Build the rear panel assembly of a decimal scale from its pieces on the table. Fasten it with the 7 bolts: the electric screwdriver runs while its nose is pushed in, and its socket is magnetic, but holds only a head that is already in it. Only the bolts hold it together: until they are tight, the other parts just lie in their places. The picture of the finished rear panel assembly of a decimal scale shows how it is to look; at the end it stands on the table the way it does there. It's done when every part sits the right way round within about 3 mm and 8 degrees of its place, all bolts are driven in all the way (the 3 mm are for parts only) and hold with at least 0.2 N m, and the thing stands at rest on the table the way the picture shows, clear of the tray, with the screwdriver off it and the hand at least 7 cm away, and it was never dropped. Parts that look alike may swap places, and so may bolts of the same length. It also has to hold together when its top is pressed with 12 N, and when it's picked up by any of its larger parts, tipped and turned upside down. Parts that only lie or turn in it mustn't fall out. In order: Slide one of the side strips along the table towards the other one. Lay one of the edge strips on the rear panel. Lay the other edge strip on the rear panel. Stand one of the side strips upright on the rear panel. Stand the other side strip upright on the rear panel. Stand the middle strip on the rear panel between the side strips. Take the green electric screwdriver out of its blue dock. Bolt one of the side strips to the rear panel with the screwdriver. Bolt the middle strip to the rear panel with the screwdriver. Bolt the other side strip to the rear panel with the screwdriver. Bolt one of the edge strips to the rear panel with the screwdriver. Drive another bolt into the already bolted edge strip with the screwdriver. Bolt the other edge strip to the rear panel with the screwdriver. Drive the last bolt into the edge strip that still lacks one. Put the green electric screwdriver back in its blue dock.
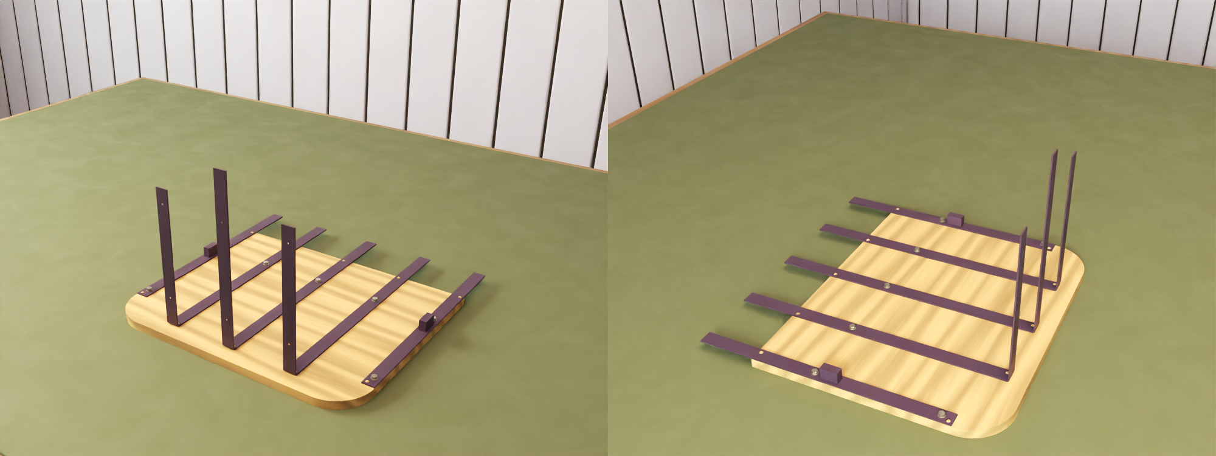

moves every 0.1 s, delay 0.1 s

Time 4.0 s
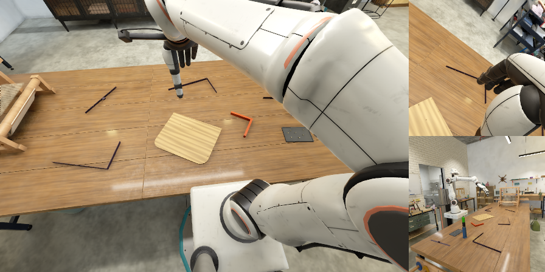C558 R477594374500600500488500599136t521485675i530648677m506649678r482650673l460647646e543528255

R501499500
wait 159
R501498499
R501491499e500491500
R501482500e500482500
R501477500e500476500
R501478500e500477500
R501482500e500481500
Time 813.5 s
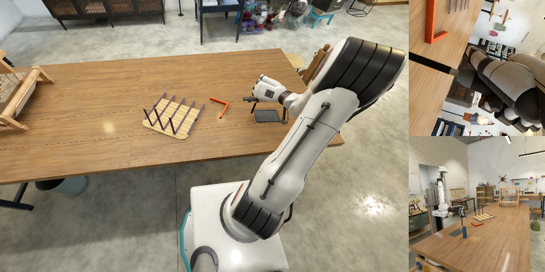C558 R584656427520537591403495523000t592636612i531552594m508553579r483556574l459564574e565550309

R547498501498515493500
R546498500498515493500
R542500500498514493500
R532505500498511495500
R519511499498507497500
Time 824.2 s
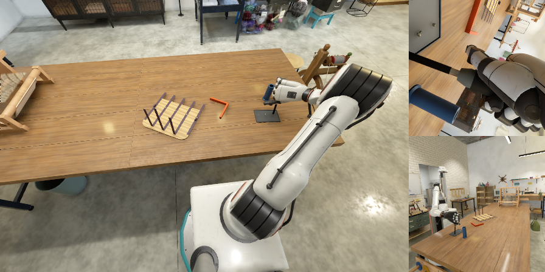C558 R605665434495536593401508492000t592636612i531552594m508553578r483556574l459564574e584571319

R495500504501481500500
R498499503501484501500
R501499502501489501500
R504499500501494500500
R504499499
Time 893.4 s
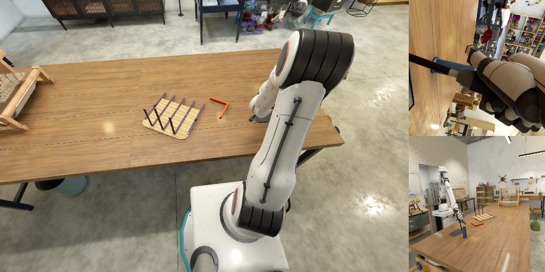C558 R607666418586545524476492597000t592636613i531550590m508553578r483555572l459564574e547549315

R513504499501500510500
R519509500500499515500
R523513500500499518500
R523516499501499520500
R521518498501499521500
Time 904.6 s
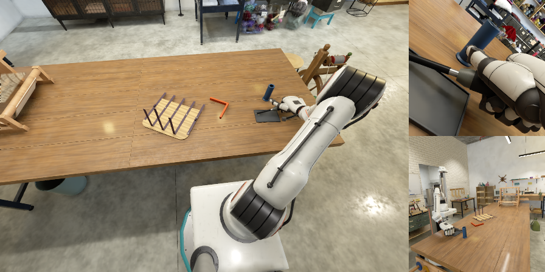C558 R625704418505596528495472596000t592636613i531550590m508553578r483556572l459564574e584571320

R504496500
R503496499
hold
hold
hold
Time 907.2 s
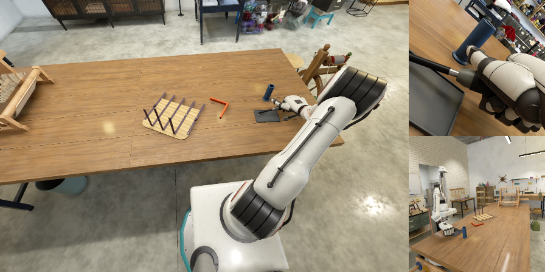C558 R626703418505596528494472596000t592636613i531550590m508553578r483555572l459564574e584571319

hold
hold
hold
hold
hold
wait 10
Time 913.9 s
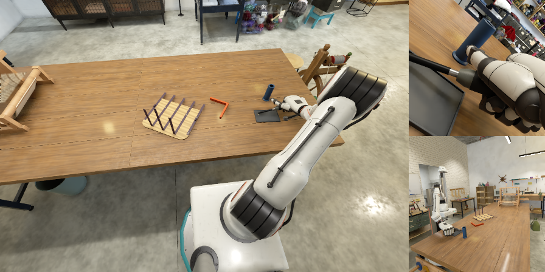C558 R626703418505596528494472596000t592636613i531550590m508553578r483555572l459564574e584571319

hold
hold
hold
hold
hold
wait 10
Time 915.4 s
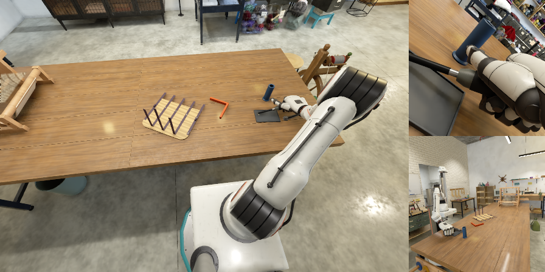C558 R626703418505596528494472596000t592636613i531550590m508553578r483555572l459564574e584571319

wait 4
R499496499
R500491499
R498485499500499500500
R488480501500497499500
R474479503500495498500
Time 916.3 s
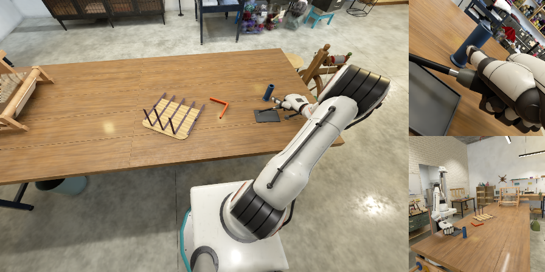C558 R624698418505596528492472596000t592636613i531550590m508553578r483555572l459564574e582568318

R460482506500492496500
R452486507500490495500
R446487507500488495500
R445487505501488495500
R447487505502488496500
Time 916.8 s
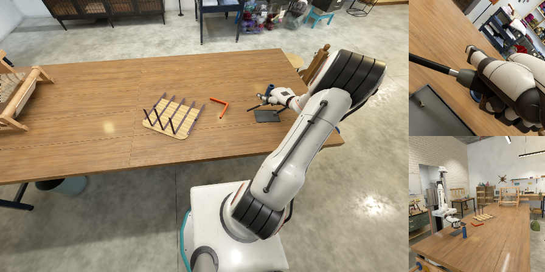C558 R600690422510595530472473592000t592636613i531550590m508553578r483556572l459564574e570559318

R446488506502488496500
R446489506502488495500
R447489506503488495500
R449487506503487495500
R449486507504487495500
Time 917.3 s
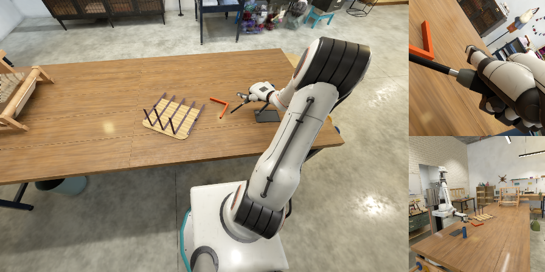C558 R571685427513592537449474582000t592636613i531550590m508553578r483556571l459564574e557553318

R450486507504488495500
R449488506504488495500
R449488506505487495500
R449489506505487496500
R448488507505488496500
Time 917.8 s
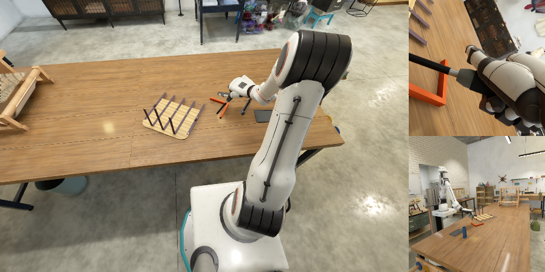C558 R543678432513587548429474566000t592636613i531550590m508553578r483556571l459564574e547550317

R448487506506488495500
R449487505507487495500
R451487504506488496500
R451488505506488496500
R450488506507488496500
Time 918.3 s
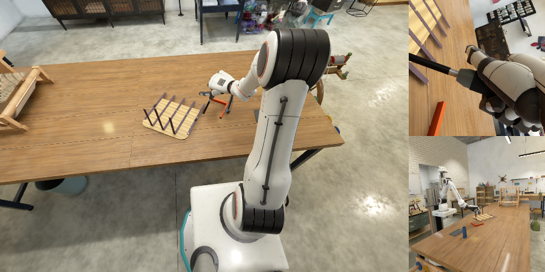C558 R516672437510579560414477545000t592636613i531550590m508553578r483556571l459564574e537549317

R450489506507489496500
R450488506508489496500
R451488506508489496500
R452487506508489496500
R451488505508489497500
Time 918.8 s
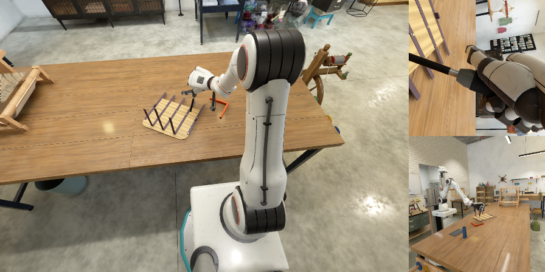C558 R488665441505569572405481524000t592636613i531550590m508553578r483556571l459564574e528550319

R452490505508490497500
R451491505509490497500
R451490506509491497500
R451488506509491498500
R453488506509491498500
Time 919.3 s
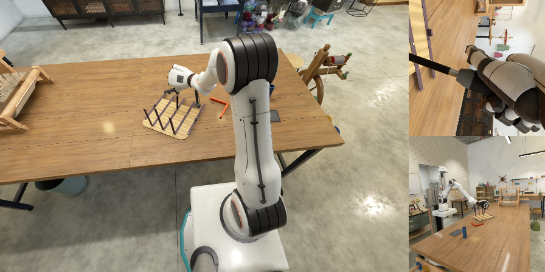C558 R460660446496556583401486504000t592636613i531550590m508553578r483556571l459564574e518554321

R453488507510491498500
R451488507510492498500
R451489507510493498500
R452490507510493498500
R454493506510493499500
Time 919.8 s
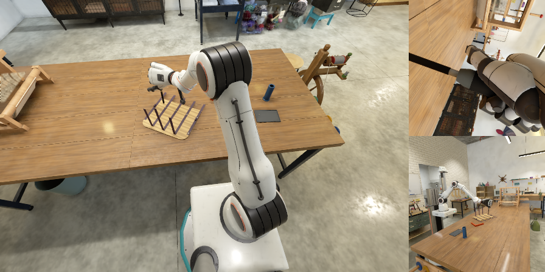C558 R433654451487540591401492489000t592636613i531550590m508553578r483556571l459564574e508561325

R461497505509494500500
R478507502505496500500
R492514501502498500500
R500513500
R501508499
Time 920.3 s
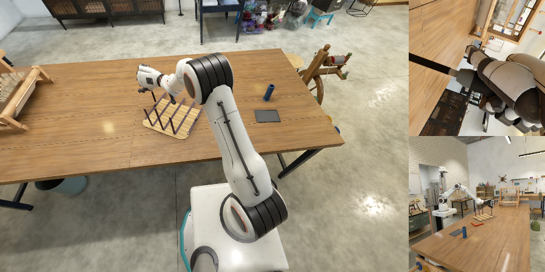C558 R421658453482532593402495483000t592636613i531550590m508553578r483556571l459564574e502568329

R502502499
R502500499
hold
hold
hold
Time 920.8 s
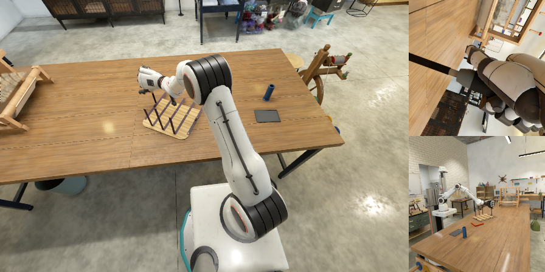C558 R421659453482532593402495482000t592636613i531550590m508553578r483556571l459564574e502569330

hold
hold
hold
hold
hold
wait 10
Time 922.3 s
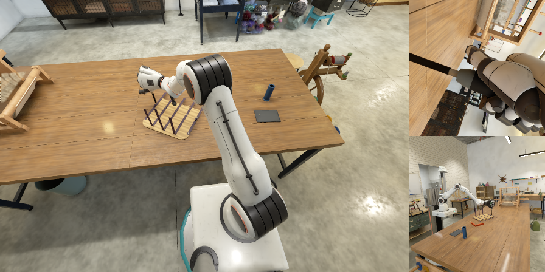C558 R421659453482532593402495482000t592636613i531550590m508553578r483556571l459564574e502569330

hold
hold
hold
hold
hold
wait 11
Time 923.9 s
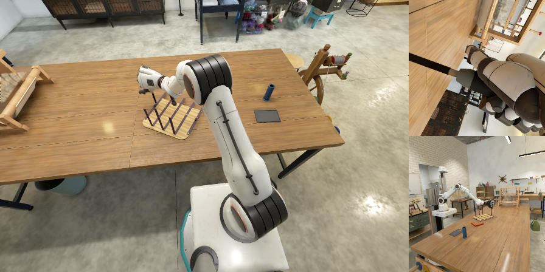C558 R421659453482532593402495482000t592636613i531550590m508553578r483556571l459564574e502569330

hold
hold
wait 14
R501499499
R501502499
R501504499
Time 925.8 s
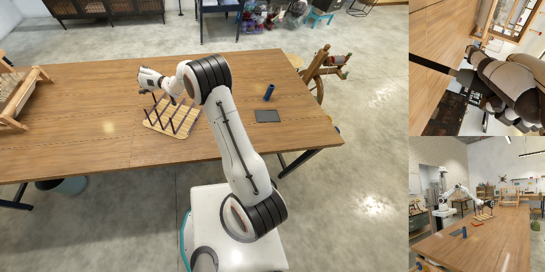C558 R421659453482532593402495482000t592636613i531550590m508553578r483556571l459564574e502569330

R501503499
R500501500
hold
hold
hold
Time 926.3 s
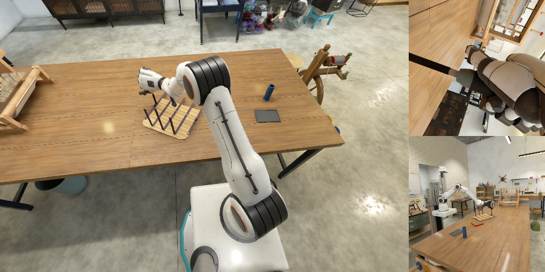C558 R421661453482532593402495482000t592636613i531550590m508553578r483556571l459564574e501570331

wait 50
R501499499
R501501499
R501502500
R501503501
R501503501i500501497
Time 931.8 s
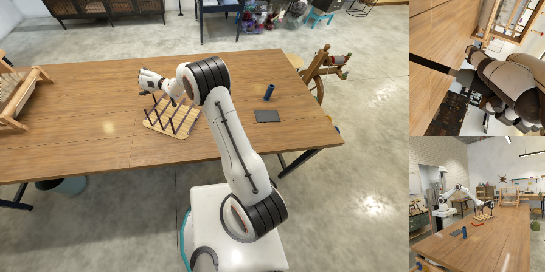C558 R421662454482533593402495482000t592636613i531550590m508553578r483556571l459564574e501571331

R502504500
R502504499
R501504499501501500500
hold
hold
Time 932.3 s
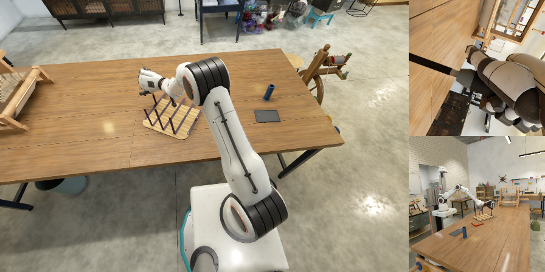C558 R421663454482534593402495483000t592636613i531550590m507553578r483556571l459564574e501571331

hold
hold
hold
hold
R502503499
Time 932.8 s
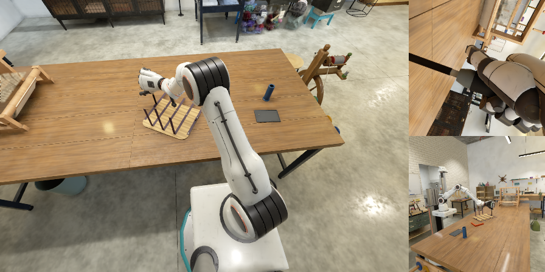C558 R421663454483534592402495483000t592636613i531550590m507553578r483556571l459564574e501571331

hold
hold
R501503499502501500500
hold
hold
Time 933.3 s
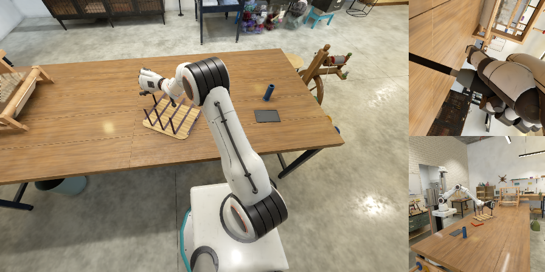C558 R421663454483534593401495484000t592636613i531550589m507553578r483556571l459564574e501571331

hold
R501503498
hold
hold
R501503499
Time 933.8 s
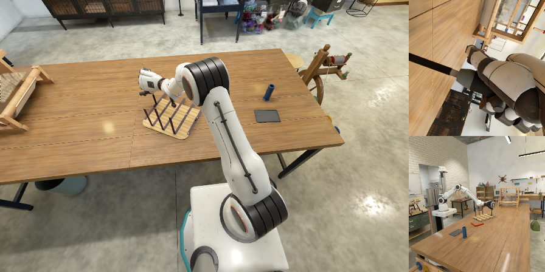C558 R421663454483534593401495484000t592636613i531550589m507553578r483556571l459564574e501571331

hold
R501504499501501501500
hold
hold
R501503498502500500500
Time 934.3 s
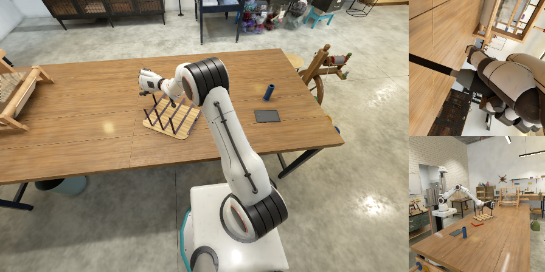C558 R421664454484534593401494485000t592636613i531550589m507553578r483556571l459564574e500572331

hold
hold
hold
hold
hold
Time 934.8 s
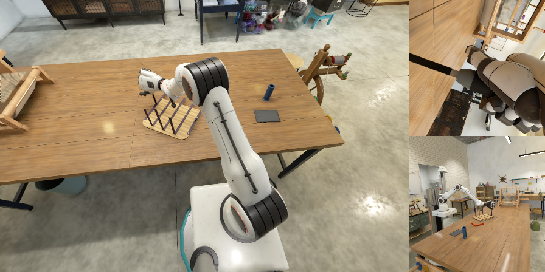C558 R421664454484534593401495485000t592636613i531550589m507553578r483556571l459564574e500572331

hold
R501503499501501500500
hold
hold
hold
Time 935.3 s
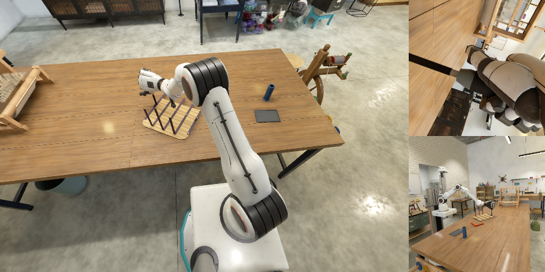C558 R421664454485534593401495485000t592636613i531550589m507553578r483556571l459564574e500572331

R502503499502501501500
hold
Ri501500497
R501498499500500500500
hold
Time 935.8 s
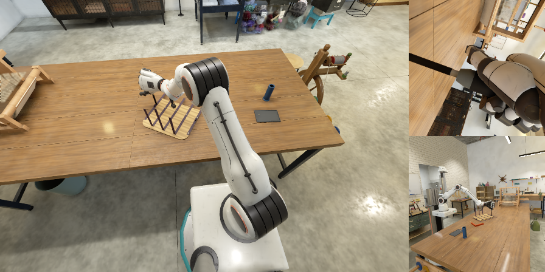C558 R421663454485534593401495486000t592636613i531550590m507553578r483556571l459564574e500571331

R501500499
hold
hold
hold
hold
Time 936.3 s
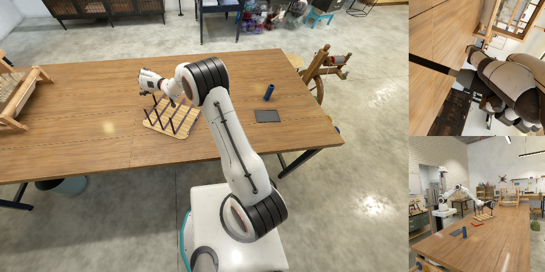C558 R421663454485534593401495486000t592636613i531550590m508553578r483556571l459564574e501571331

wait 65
R503500500500500503500
R506500501499500506500
R512501502499500511500
R517501502499501515500
R520503502499501516500
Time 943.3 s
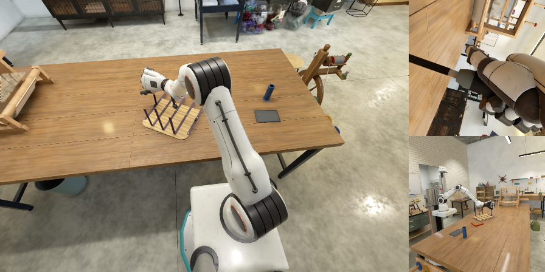C558 R425664455480534592403481486000t592636613i531550589m507553578r483556571l459564574e503573333

R520504502499500517500
R518505501499500516500
R515505501500501514500
R509500500500501509500
R503493500
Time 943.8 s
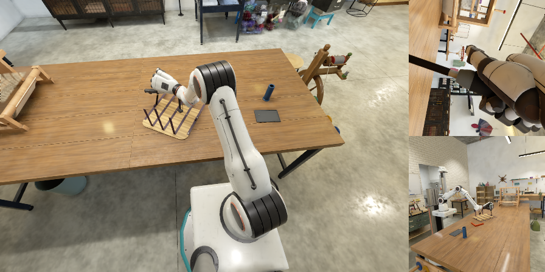C558 R433665455472530591410459486000t592636613i531549589m507553578r483556571l459564574e507578338

R501485499
R505478498500502501500
R520483496498506500500
R535489493497510500500
R545495491497513500500
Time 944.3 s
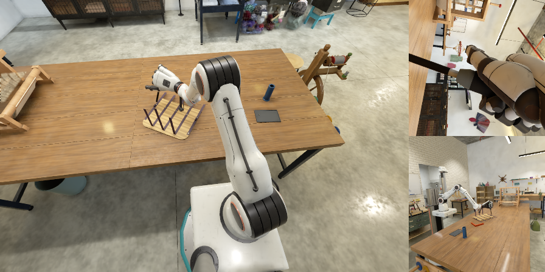C558 R441659454479531593409458494000t592636613i531550589m508553578r483556571l459564574e510570334

R549499490497515499500
R550500489496515498500
R550499488496516498500
R550499488496516499500
R549501489496516499500
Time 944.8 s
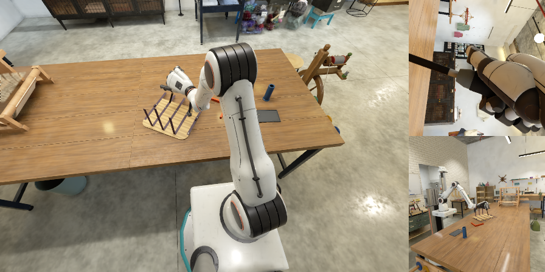C558 R468659448505536593411460520000t592636613i531550589m508553578r483556571l459564574e515560327

R549500490496516498500
R550498489496516498500
R550497488496516498500
R550498488496517498500
R550498487496517498500
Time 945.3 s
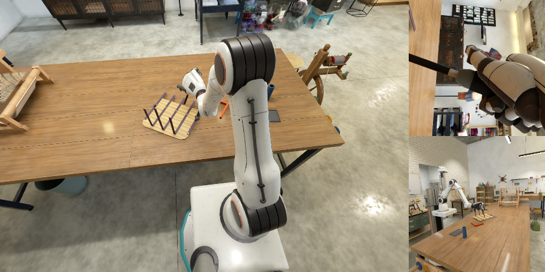C558 R496659442531542585419464547000t592636613i531550589m508553578r483556571l459564574e520552320

R548498486496516499500
R548498485496516499500
R550499485496517498500
R550499485496517498500
R549499486496517498500
